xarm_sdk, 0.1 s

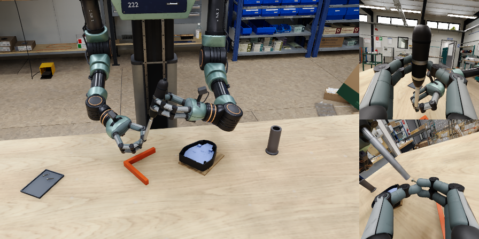R 453 -75 119, 73 64 -24, 55 -76 -34, 0, tips 0 -4 129, 12 4 130, -12 3 130. L 451 -15 276, 2 -95 31, -100 -1 3, 24, tips 0 22 145, 12 -19 146, -12 -20 146. Base. Camera 1280 -54 720, -85 11 -52, 12 99 0
right.set_servo_cartesian([453.3, -75.3, 119.3, -124.6, -65.5, -16.7])
right.set_gripper_position(0)
right.move_thumb(0.0, -4.1, 128.8)
right.move_index(11.5, 3.9, 130.1)
right.move_middle(-11.5, 3.2, 130.0)
left.set_servo_cartesian([451.1, -14.8, 275.6, 5.6, -71.9, 85.4])
left.set_gripper_position(162)
left.move_thumb(0.0, 21.7, 144.5)
left.move_index(11.5, -19.3, 146.1)
left.move_middle(-11.5, -19.6, 146.1)
base.move(0.0, 0.0, 0.0)

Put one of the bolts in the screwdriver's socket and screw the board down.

right.set_servo_cartesian([452.2, -71.6, 122.0, -124.6, -65.4, -16.7])
right.move_thumb(0.0, 0.8, 125.7)
right.move_index(11.5, -0.1, 128.1)
right.move_middle(-11.5, 0.1, 128.5)
left.set_servo_cartesian([450.9, -14.9, 276.0, 5.5, -71.8, 85.4])
left.set_gripper_position(62)
left.move_thumb(0.0, -5.4, 131.2)
left.move_index(11.5, 2.5, 138.0)
left.move_middle(-11.5, 3.0, 136.4)
